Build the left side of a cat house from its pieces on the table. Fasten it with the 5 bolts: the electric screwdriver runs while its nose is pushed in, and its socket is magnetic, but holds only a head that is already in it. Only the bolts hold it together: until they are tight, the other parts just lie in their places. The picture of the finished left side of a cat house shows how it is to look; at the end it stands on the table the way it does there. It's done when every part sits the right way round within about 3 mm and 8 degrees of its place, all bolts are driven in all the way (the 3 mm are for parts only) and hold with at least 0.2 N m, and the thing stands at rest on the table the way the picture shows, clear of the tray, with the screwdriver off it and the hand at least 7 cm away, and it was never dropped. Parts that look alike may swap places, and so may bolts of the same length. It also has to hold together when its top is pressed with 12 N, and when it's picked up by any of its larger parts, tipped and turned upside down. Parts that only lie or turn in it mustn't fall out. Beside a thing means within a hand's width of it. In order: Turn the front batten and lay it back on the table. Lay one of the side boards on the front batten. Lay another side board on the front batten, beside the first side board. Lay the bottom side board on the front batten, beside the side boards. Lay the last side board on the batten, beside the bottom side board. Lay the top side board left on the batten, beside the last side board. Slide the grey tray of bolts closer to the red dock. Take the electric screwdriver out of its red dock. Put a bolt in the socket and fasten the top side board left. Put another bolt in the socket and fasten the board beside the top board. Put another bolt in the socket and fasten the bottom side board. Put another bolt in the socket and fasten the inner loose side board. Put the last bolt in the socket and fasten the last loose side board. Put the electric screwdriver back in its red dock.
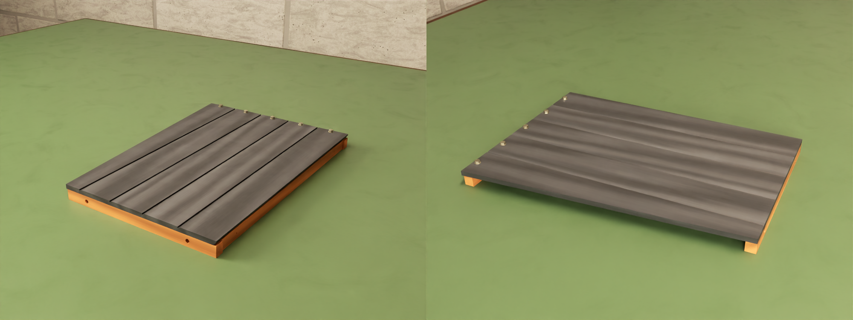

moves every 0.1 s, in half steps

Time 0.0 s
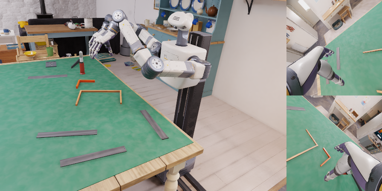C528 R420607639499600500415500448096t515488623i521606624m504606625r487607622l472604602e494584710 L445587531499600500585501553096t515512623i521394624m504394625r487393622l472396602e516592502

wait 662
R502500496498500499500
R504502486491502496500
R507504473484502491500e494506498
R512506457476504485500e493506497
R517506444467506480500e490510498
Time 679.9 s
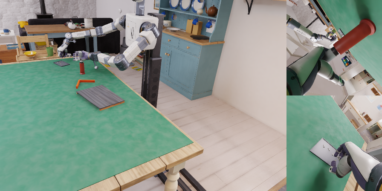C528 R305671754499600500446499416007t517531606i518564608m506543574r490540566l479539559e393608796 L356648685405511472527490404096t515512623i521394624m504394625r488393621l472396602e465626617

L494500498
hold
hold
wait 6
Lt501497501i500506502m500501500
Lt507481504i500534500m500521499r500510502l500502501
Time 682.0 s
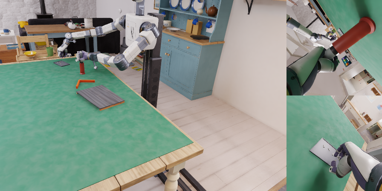C528 R305671754499600500446500416007t517531606i518564608m506543574r490540566l479539559e393608796 L355648684405511471527489404000t534438603i520462570m505462570r490466566l478467564e464626618

Li500493489m501496490r500496490l500492486
L504498502r500495490l499492485
L504488502t500497499i500492489m500495489r500495489l499491485
L504472502i500491488r499494488l499491484
L502448501m500494489e479456478
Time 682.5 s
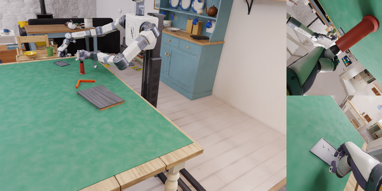C528 R305671754499600500446499416007t517531606i518564608m506543574r490540566l479539559e393608796 L356644684405510472527490404000t534437603i520462569m506463569r490466565l478467563e464625617

L501430498m500493489r499493487
L498418499m500493488
L500418500m500492488l500491484
L500418500r500493487
L500420500
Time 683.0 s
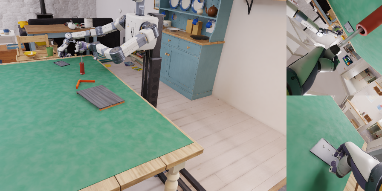C528 R305671754499600500446499416007t517531606i518564608m506543574r490540566l479539559e393608796 L356625684405510472527489404000t534437603i520462568m505463568r491467564l479467563e458611611

L500434500l500491484
L500454500
L500476500i501491488l500491483
hold
hold
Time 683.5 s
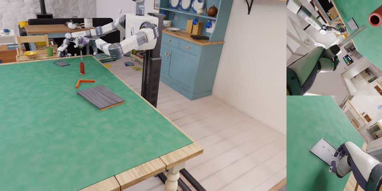C528 R305671754499600500446499416007t517531606i518564608m506543574r490540566l479539559e393608796 L355616684405511471527489404000t535437603i520463568m506463568r491467564l479468562e456604609

Ll500491483
hold
Lr499493487
Li500491489l499491482
hold
Ll500491482
hold
Lr500492487
hold
hold
hold
hold
hold
hold
hold
hold
hold
hold
Ll499491483
hold
hold
Lr499492488
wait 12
Lr500492488
hold
hold
Lm499491490
hold
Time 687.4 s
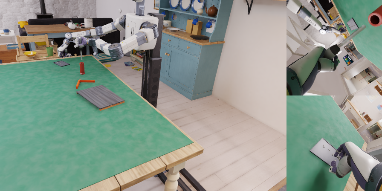C528 R305671754499600500446499416007t517531606i518564608m506543574r490540566l479539559e393608796 L355617684405510471527490404000t535437603i520463568m505463568r491467564l479469562e456604609

hold
Ll499491483
hold
Lm500492489
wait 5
Lm500492489r499492488
hold
Li500490490
hold
Ll499490485
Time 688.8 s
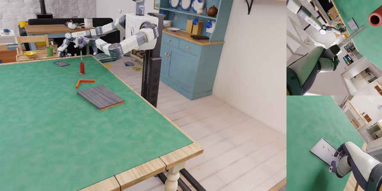C528 R305671754499600500446499416007t517531606i518564608m506543574r490540566l479539559e393608796 L355617684405510471527490404000t535437603i520462568m506463568r490467564l479470560e456604609

hold
Lr499493487
Lm501492489
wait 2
Li501491489
hold
Lr500493487
Lm500492488l500490486
hold
R500500504 B500500501
R502500512500502500500 B500500503
R504500521 Lm499492489 B500500506
R507498529500504500500 B500500510
R508498538500506500500 Ll499490487 B500500513
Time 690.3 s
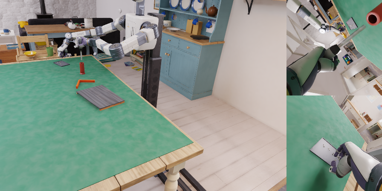C528 R305671754499600500446500416007t517531606i518564608m506543574r490540566l479539559e392607796 L356617682405510470529490405000t535437603i520462568m505463568r491467564l479469560e457604608

R510500543500506500500 B500500515
R511500550500508500500 B500500517
R513500556500508500500 B500500519
R513498562500508500500 B500500521
R515500563500508500500 B500500522
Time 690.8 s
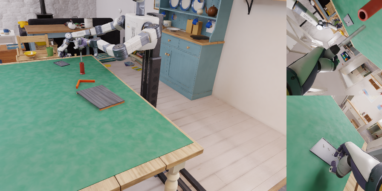C528 R305671754499600500446500416007t517531606i518564608m506543574r490540566l479539559e392605797 L358617673407510465534490407000t535437603i520462568m505463568r491467564l479469561e465604605

R515500567500510500500 Li500491488m500492488 B500500523
R517500568500510500500e521472542 B500500523
R514498569500510500500 Lr499493486 B500500523
R515500567500510500500 B500500523
R514500565500510500500 Ll499490487 B500500522
